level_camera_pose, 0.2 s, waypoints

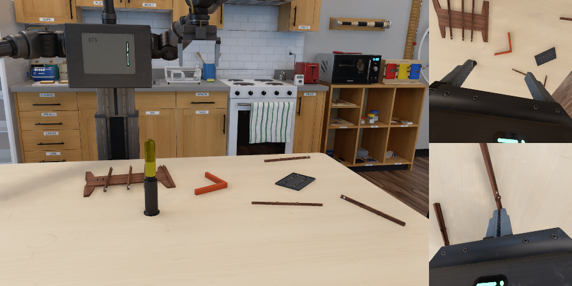R -906 453 1066, 0 100 0, -53 0 85, 3. L -51 68 1240, 0 100 0, 98 0 18, 110. Base. Camera 503, 1 27 96, 100 -2 0
R273613516500600500447500585003 L487517560500600500598500518110 B500500500

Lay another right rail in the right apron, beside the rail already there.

R276610519500600500432500574000
